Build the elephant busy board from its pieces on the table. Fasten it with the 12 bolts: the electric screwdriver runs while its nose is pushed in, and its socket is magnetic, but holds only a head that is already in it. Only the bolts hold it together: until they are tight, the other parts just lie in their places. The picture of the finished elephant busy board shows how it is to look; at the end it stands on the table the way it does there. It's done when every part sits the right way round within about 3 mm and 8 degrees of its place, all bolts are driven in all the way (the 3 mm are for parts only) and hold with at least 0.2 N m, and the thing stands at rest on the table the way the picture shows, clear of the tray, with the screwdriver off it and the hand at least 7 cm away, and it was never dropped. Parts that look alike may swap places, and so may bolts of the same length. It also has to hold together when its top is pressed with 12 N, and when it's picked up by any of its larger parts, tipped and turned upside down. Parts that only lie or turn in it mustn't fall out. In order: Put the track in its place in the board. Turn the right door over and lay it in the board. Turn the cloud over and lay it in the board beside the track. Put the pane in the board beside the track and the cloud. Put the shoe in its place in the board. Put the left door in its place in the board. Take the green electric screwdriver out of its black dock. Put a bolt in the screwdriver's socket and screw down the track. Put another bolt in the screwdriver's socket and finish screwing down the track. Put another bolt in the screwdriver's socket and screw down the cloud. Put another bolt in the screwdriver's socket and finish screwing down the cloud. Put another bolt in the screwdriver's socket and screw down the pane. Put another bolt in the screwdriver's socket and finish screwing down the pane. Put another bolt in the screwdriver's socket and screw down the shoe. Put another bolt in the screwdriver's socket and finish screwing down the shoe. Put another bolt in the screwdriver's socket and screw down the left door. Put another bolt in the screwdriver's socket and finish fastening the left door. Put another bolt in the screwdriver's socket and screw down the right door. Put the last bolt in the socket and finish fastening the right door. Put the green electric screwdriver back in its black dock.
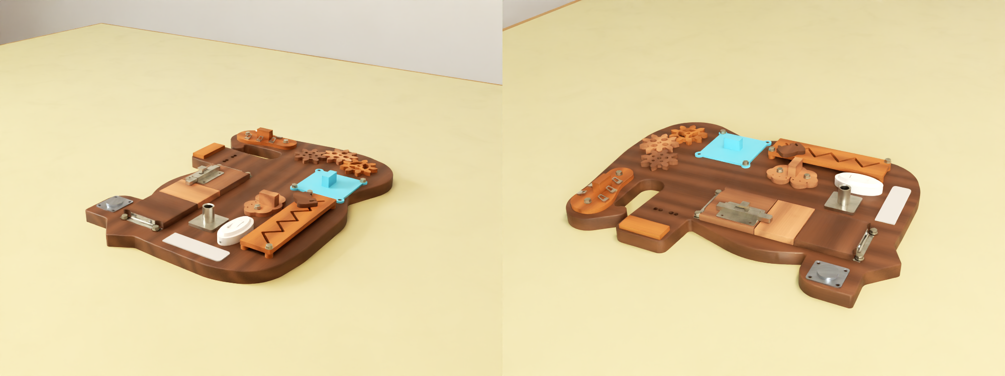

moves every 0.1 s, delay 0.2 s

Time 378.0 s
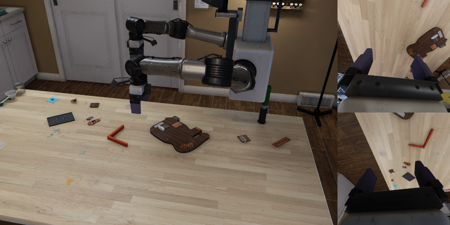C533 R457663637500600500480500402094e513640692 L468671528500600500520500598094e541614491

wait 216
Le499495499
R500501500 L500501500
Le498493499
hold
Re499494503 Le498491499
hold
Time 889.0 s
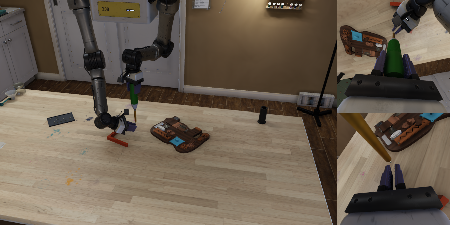C533 R452746598580549535532515406009e401664636 L455690597499600499423500564037e490658670

hold
hold
hold
hold
hold
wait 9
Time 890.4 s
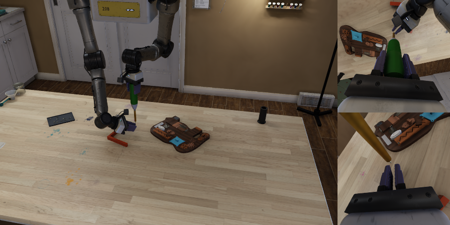C533 R452746598580549535532515406009e401664636 L455690597499600499423500564037e490658670

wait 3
R499499500 L501499500
R496498499 L506499501
R491496499499500501500 L514501501
R482495500498500503500 L525503501
R473495503496499506517 L534506501500500499500
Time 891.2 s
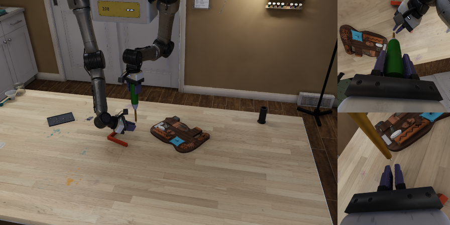C533 R450745597580549535532514406009e400665638 L457690597499600499423500564037e492658671

R464496508492499509500 L541507501
R457498513490499512500 L546508501
R453500518488498515500 L547508503
R453501519487497517500 L546508503
R453501520487497518500 L544508503
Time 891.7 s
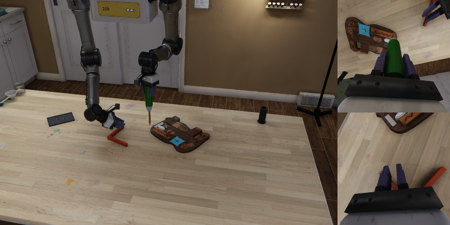C533 R430743602568568527532506405025e390667657 L478695598499600499423500564037e508655675

R453501520488497518500e472494541 L540509503
R452501520488496518500 L533509503
R450501520488496518500 L524509502
R452501520488496519500 L513507500
R453501520488496519500 L506505499
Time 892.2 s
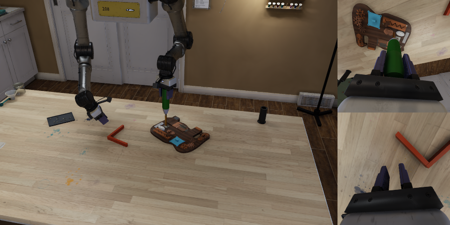C533 R405743612540591512538496408026e376664678 L497700599499600498423500564037e521651679

R451500520489495519500
R449500520490495519500
R449500519490496520500 L500499500
R450499519491496520500
R450498519491495520500
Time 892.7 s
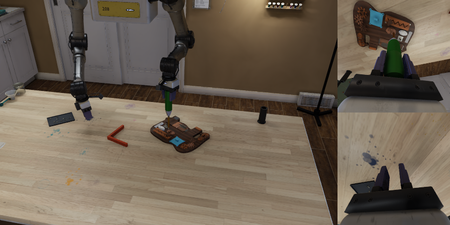C533 R378743623506600495548492412026e366656694 L499702599500600499423501564037e522651678

R450498519491495520500e490484522
R453500519492496519500
R459504517494497517500
R469507513495497514500
R479509509497498510500
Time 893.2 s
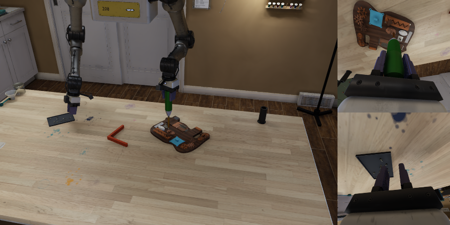C533 R353743632474594479556498417026e362649705 L499702599500600499423501564037e522650678

R489509505
R496507501499500502500
R500504499
hold
hold
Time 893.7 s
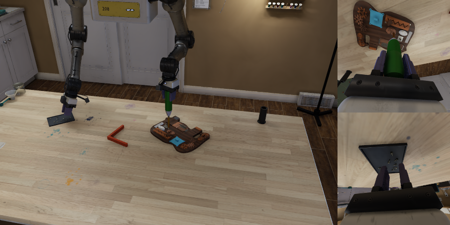C533 R347747635465591476558500419026e365649705 L499702599500600499423501564037e522650678

R500500500
hold
hold
hold
hold
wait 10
